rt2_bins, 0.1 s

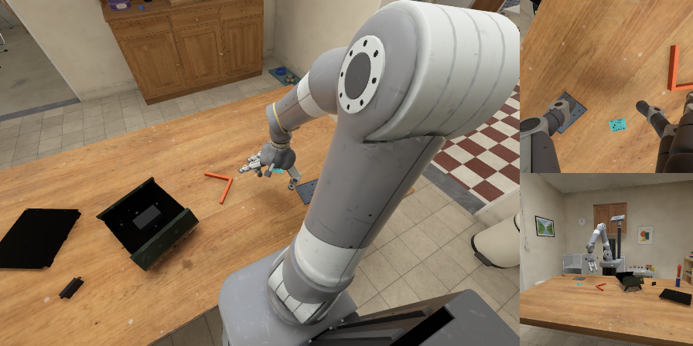R 410 -126 148, 1 2 -100, 78 62 2, 103, tips 0 -64 176, 30 125 157, 0 62 178, -30 123 158. Base. Camera 8 125 782, 56 -26 -79, -42 -91 0

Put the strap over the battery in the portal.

0 125 110 127 128 128 115 84 128 128 128 128 128 128 128 128 128 128 128 128 128 128 128
